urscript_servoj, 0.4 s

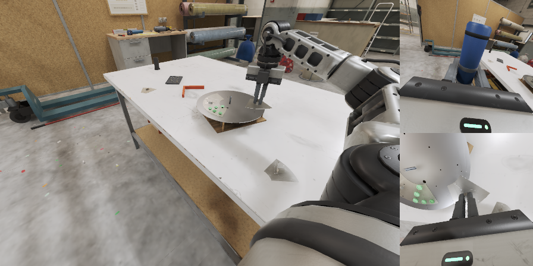R joints 81 84 -65 79 -94 106 63, 374 -560 135, 0 1 -100, -93 -38 0, 7. L joints 117 77 -119 133 -5 -36 -80, 507 213 267, 94 -34 -1, -34 -94 1, 34. Torso joints 272. Base. Head -40 38. Camera 106 -55 397, 60 -51 -62, -64 -77 0
servoj([1.4150, 1.4655, -1.1303, 1.3869, -1.6350, 1.8500, 1.0927]) # right
rq_move(239) # right
servoj([2.0507, 1.3360, -2.0735, 2.3279, -0.0826, -0.6215, -1.4004]) # left
rq_move(176) # left
set_torso([0.272])
set_base([0.000, 0.000, 0.0000])
set_head([-0.6993, 0.6648])

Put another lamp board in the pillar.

servoj([1.4639, 1.2380, -1.1127, 1.2222, -1.7290, 1.8935, 1.0659]) # right
rq_move(255) # right
servoj([2.0521, 1.3369, -2.0730, 2.3284, -0.0809, -0.6202, -1.4017]) # left
rq_move(255) # left
